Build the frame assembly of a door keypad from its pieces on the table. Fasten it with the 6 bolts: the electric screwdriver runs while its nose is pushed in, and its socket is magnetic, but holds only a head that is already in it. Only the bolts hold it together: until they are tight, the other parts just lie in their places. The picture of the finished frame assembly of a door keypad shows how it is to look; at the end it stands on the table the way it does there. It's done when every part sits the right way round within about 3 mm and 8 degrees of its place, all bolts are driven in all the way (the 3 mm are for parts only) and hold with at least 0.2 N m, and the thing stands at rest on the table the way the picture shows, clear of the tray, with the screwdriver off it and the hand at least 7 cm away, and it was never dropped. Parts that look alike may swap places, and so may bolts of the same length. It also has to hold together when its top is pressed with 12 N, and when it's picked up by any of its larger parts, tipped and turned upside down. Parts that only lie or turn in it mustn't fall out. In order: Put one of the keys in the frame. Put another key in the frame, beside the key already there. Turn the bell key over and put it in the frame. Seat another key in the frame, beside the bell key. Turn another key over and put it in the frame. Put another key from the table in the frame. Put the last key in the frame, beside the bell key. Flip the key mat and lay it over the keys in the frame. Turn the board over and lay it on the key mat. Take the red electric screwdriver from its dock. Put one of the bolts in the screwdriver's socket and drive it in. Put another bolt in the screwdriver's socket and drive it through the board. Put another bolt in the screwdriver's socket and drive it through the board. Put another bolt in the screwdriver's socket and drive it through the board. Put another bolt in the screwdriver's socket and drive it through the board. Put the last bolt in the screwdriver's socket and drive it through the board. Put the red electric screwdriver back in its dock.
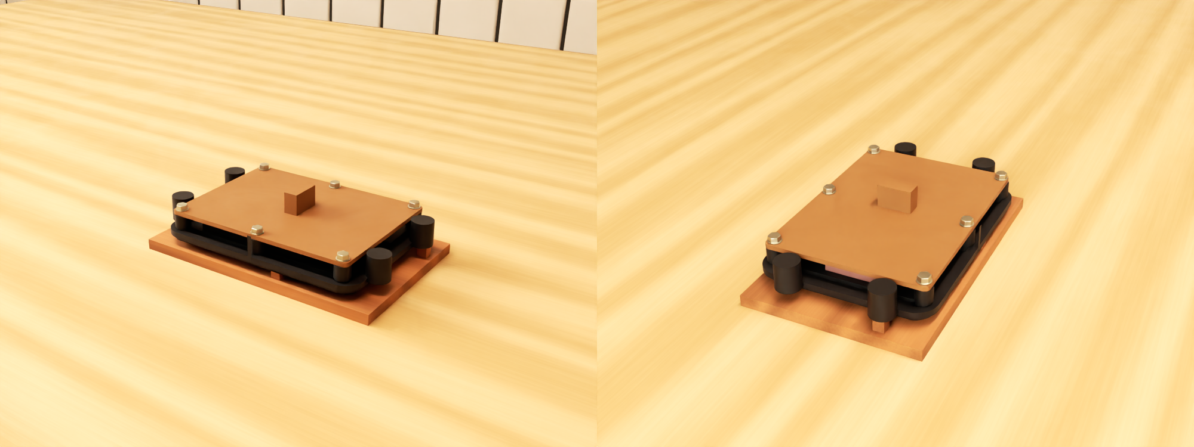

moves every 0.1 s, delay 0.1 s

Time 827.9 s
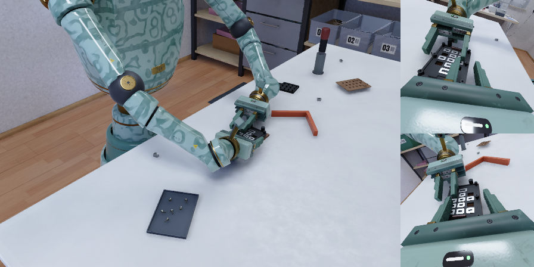C534 R539664494554525581583501445072e453610469 L530665504446526420417501556032e540615609

R500501500
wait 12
R501501500 L499500500
hold
R501501501 L499501499
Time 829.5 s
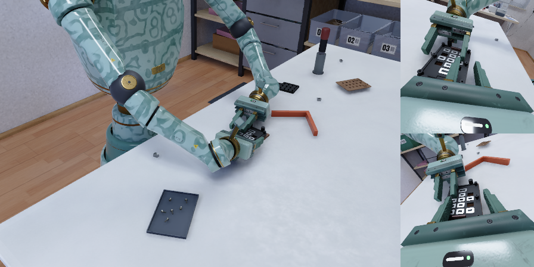C534 R540664494553525581583501445072e453610469 L529665504446526420417501556032e540615609

hold
R501500501 L499501498
R501500502 L499500498
hold
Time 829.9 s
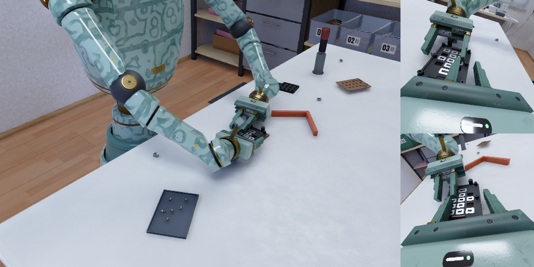C534 R540664494553526581583501445072e454610469 L529665504446526420417501556032e540615608

R501500502
hold
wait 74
R501499502 L498499499
R501498502 L498498499
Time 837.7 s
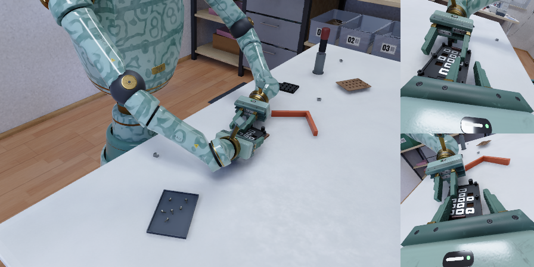C534 R540664494553526581583500445072e453610469 L530665504446527420417501556032e540615609

hold
R501497502 L498497499
R501496502 L498496499
R501496502 L499495499
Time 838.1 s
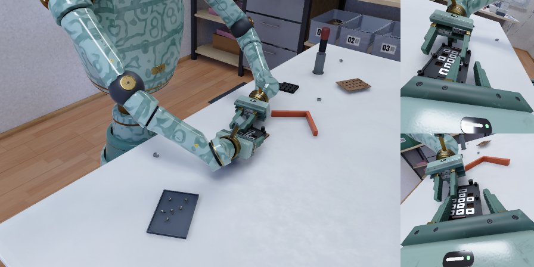C534 R540664495553526581583500445072e453610468 L530664504446527420417501556032e540615609

R501496501 L499495499
R501496501 L498496498
R500496501 L498496498
R500497502 L498496498
